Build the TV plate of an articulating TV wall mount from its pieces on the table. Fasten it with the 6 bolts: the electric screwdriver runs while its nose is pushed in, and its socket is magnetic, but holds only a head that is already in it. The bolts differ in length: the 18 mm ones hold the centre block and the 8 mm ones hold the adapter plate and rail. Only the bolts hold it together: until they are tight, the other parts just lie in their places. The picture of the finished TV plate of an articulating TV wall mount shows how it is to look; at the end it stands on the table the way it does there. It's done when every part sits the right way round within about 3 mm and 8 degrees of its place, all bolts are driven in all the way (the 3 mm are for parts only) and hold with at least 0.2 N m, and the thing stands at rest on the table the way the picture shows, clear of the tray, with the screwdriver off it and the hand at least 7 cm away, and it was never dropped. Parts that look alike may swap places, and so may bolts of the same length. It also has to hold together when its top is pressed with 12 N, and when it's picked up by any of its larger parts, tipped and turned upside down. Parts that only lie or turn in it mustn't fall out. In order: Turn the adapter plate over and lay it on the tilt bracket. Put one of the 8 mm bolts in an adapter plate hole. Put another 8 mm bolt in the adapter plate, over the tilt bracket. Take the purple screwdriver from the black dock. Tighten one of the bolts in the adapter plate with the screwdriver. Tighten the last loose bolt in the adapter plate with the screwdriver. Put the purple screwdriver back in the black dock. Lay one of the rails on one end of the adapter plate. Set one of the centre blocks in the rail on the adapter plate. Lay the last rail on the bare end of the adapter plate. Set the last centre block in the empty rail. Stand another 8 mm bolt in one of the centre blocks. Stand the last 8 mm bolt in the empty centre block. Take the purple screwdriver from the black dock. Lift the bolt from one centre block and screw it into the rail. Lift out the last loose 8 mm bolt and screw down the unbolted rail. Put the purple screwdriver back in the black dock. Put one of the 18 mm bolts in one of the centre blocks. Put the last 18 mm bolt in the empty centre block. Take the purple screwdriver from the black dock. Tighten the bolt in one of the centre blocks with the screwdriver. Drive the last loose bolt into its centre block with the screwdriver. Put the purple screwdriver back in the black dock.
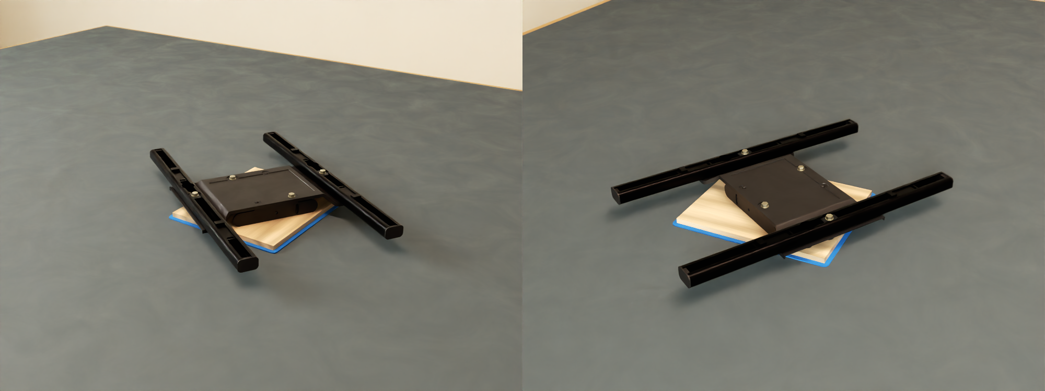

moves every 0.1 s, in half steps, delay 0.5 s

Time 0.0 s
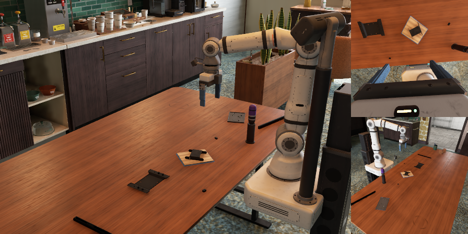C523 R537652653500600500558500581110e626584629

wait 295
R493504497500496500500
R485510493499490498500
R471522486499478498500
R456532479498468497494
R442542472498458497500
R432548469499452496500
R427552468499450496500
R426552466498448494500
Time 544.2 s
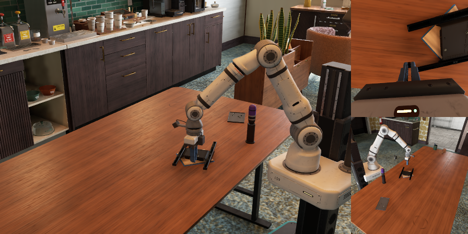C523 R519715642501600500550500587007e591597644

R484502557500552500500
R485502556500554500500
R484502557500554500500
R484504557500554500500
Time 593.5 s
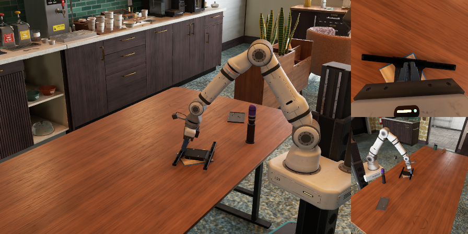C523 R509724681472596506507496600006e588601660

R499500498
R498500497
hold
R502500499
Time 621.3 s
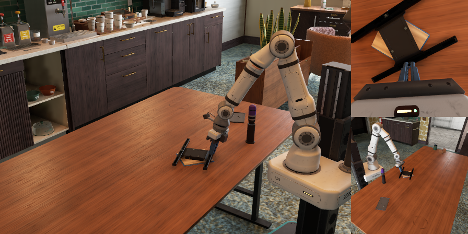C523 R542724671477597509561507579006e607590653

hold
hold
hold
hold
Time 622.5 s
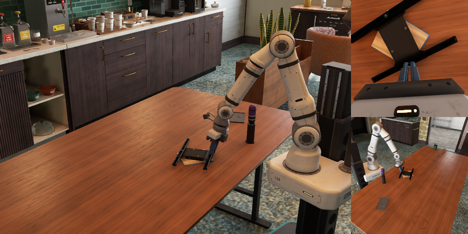C523 R542724671478597509561507579006e607590653

R503504501
R501504502
hold
hold
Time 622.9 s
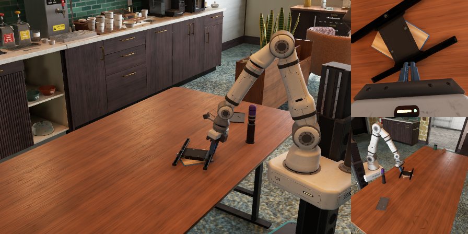C523 R542724671477597509561507579006e607590653

R498504501
hold
R499504498
R501504497
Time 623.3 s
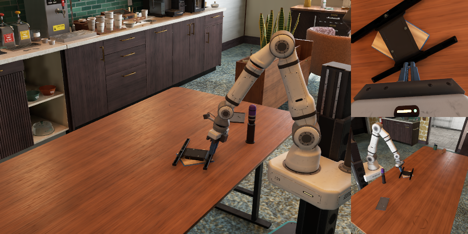C523 R542724671477597509561507579006e607590653

R502504496
hold
R502504499
R503504501
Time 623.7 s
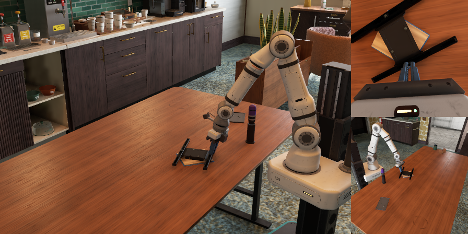C523 R542724671478597509561507579006e607590653

hold
R500504500
hold
hold
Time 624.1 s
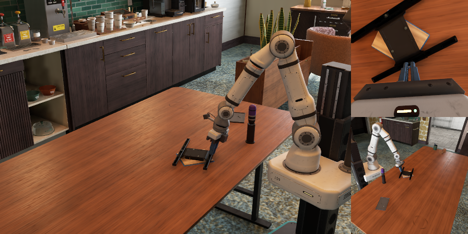C523 R542724671477597509561507579006e607590653

hold
hold
hold
hold
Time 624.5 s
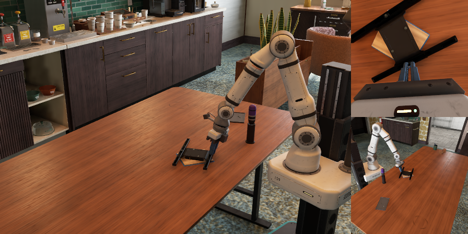C523 R542724671477597509561507579006e607590653

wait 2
R498504501
hold
R497504499
hold
R499504498
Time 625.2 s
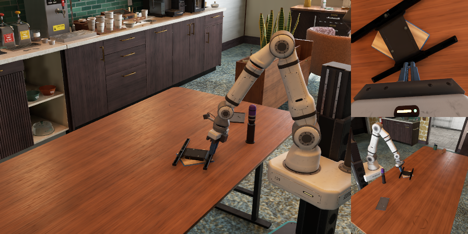C523 R542724671477597509561507579006e607590653

R502504499
hold
R503504501
R502504503
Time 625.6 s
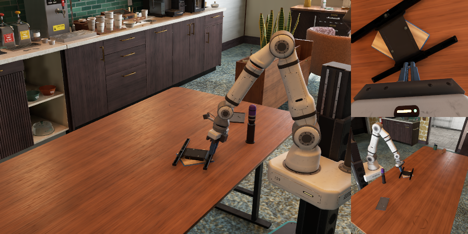C523 R542724671478597509561506579006e607590653

R499504503
hold
R497504499
R496504498
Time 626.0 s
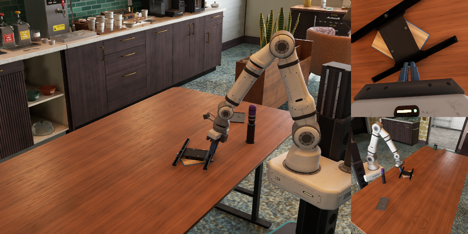C523 R542724671477597509561507579006e607590653

hold
R498504497
R503504498
hold
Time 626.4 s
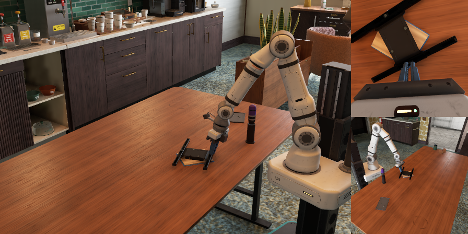C523 R543724671478597509561507579006e607590653

R506504501
R504504502
R502504503
hold
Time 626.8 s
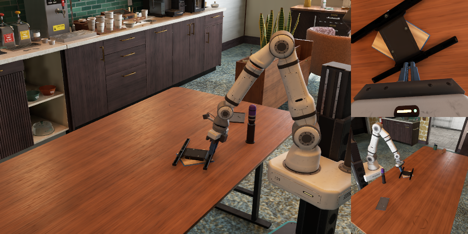C523 R542724671477597509561507579006e607590653

R498504501
hold
hold
hold
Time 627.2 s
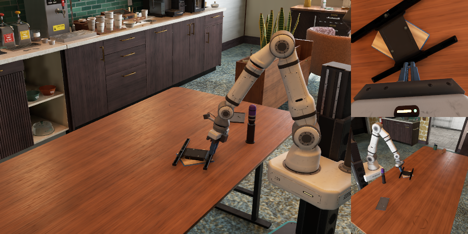C523 R543724671477597509561507579006e607590653

hold
hold
hold
hold
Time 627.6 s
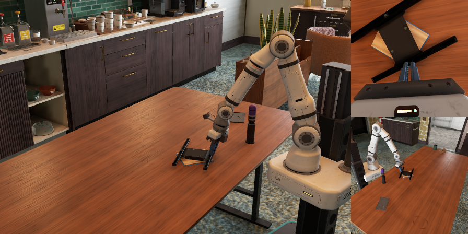C523 R543724671478597509561507579006e607590653

R497504502
R496504501
R497504499
R499504496
R502504496
R503504498
R506504501
R504504502
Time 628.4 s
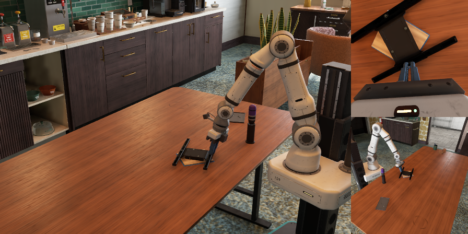C523 R542724671478597509561507579006e607590653

R501504504
R498504504
R495504503
R494504499
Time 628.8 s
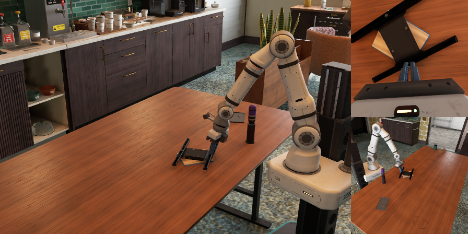C523 R542724671477597509561507579006e607590653

hold
R497504495
R500502493
R504502495
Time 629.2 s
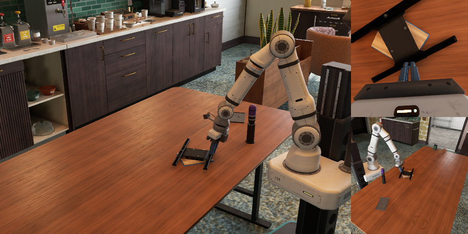C523 R543724672477597509561507579006e607590653

R507502500
R505502504
R502502506
hold
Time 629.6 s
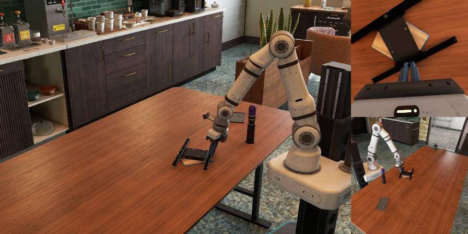C523 R542724671478597509561506579006e607590653

R498504501
R496502498
hold
hold
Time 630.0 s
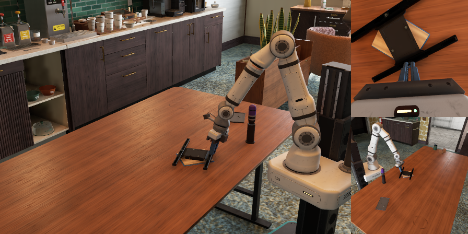C523 R543724671477597509561507579006e607590653

hold
hold
hold
hold
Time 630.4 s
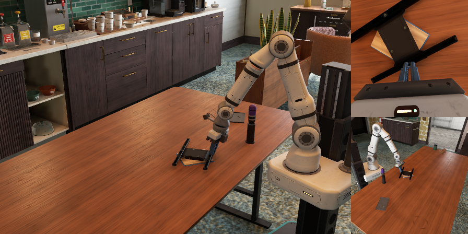C523 R542724671478597509561507579006e607590653

hold
hold
R500502500
hold
R500502500
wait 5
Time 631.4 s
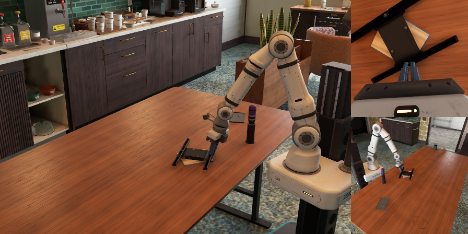C523 R542724671478597509561507579006e606591653

hold
R500500500500500500514
R500500500500500500507
hold
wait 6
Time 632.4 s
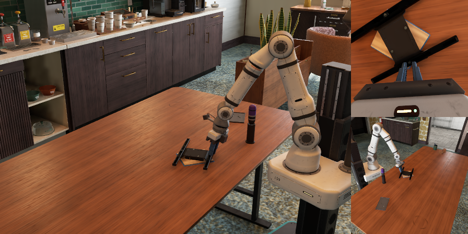C523 R542724671478597509561507579013e606591653

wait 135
R500498500
R500494500
R500486500
R501478502500500500540
R504470502500504500540
R506468505501508502540
R514468513502514503540
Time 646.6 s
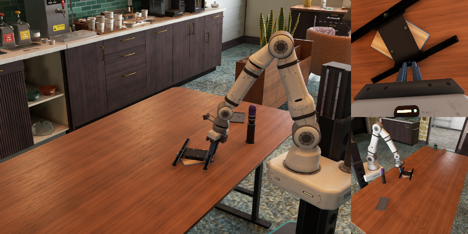C523 R542724671478597509561507579013e606591653

R523470518505522504532
R530468526506530505500
R535466529508534504500
R537460533508538504500
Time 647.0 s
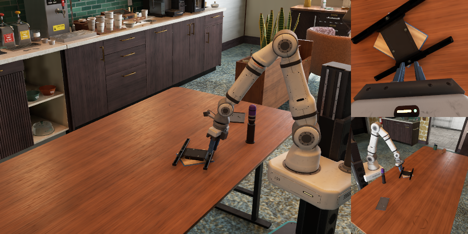C523 R543719672478597510563507578034e612589652

R537458535511542505500
R539456536512544504500
R543454538512546504500
R546452541512548504500
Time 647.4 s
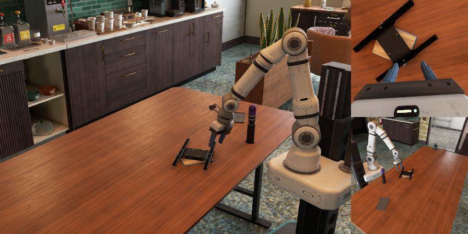C523 R548713676477596517574506567065e619587650

R548452545514550503500
R548454545514550500500
R548458542513550498500
R548462542513550498500
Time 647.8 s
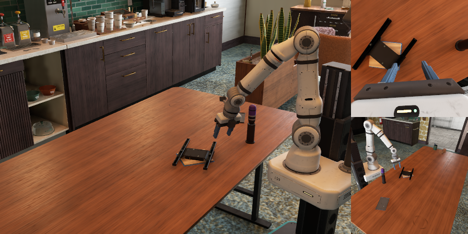C523 R555705682481594530590505543066e629585648

R546468541515550497500
R546470541514550495500
R547472540513550494500
R550470541513550494500
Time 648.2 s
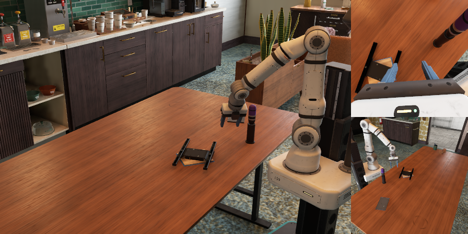C523 R567694692494590544600503506066e640584645

R549468539512550492500
R543472534510544493500
R537478528509538492500
R532490524507528493500
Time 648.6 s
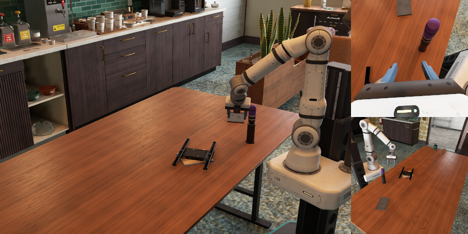C523 R575688699511586550597502476066e640584644

R523504523504518495500
R517516517502508499500
R512518514
R507512507
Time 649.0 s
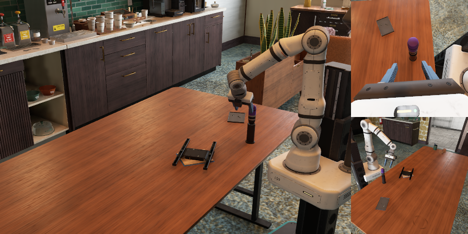C523 R585683706531581550584501446066e638584646

R502506503
hold
hold
hold
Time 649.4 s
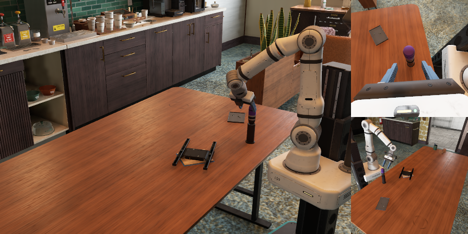C523 R589684710539579547577500437066e635584648

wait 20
R502504503
R505508507
R509518513
R515528519
R519538524
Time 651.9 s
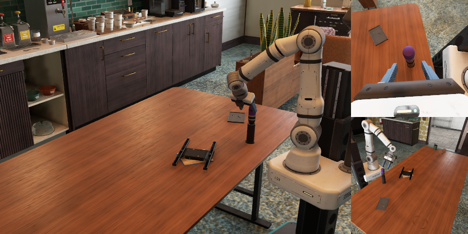C523 R590685711539579548578500437066e634584648

R520542525
R520540525
R520536522
R514526517
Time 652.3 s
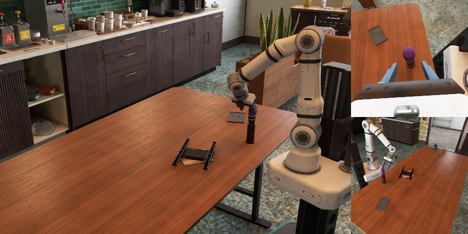C523 R592688714539579548578500437066e632585649

R508518512
R503508505
hold
hold
